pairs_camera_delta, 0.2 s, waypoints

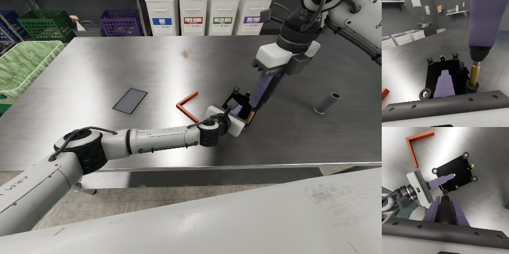R 213 -83 438, 0 56 83, 93 -30 21, 34. L 196 -77 584, 57 -37 73, 78 52 -35, 0. Camera 485, 0 -56 -83

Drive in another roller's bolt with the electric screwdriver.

R: position x=+1 y=-12 z=-18 rotation rx=-0.1 ry=+0.2 rz=+0.0 grip=-10 | L: position x=-1 y=+1 z=+1 rotation rx=-0.2 ry=-0.3 rz=+0.0
